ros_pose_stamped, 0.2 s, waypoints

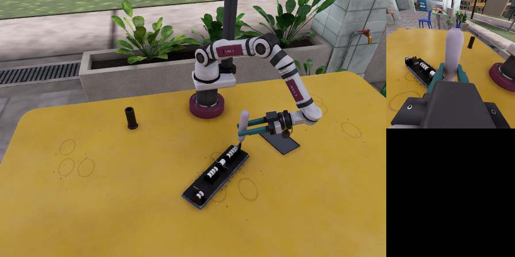R 347 51 161, -21 -93 -31, -98 22 3, 30. Camera 1053 -237 860, -73 11 -68, 18 98 -2
pose: {position: {x: 0.3471, y: 0.0511, z: 0.1609}, orientation: {x: 0.513, y: -0.626, z: 0.359, w: 0.465}}
gripper: {position: 0.0298}

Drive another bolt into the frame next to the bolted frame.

pose: {position: {x: 0.3503, y: 0.0537, z: 0.1950}, orientation: {x: 0.513, y: -0.627, z: 0.358, w: 0.464}}
gripper: {position: 0.0000}
